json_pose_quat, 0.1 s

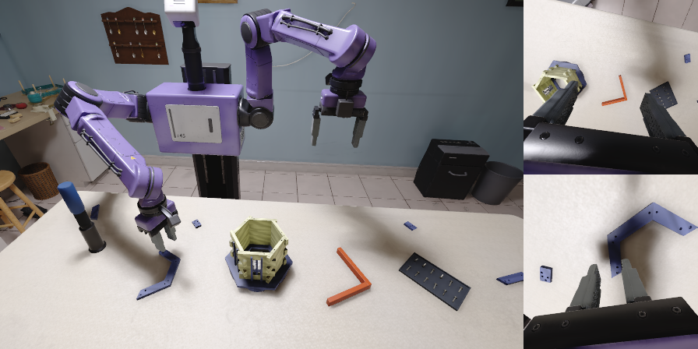R 527 10 61, -1 3 -100, 92 -40 -2, 33. L 400 461 339, 0 0 -100, 0 100 0, 94. Base. Camera 993 315 620, -83 -6 -56, -7 100 1
{"right": {"position": [0.527, 0.010, 0.061], "rotation": [0.015, -0.836, -0.549, -0.006], "gripper": 0.033}, "left": {"position": [0.400, 0.461, 0.339], "rotation": [0.000, 0.000, 1.000, -0.001], "gripper": 0.094}, "base": [0.000, 0.000, 0.000]}

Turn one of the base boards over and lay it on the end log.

{"right": {"position": [0.535, 0.006, 0.048], "rotation": [0.013, -0.858, -0.513, -0.011]}}
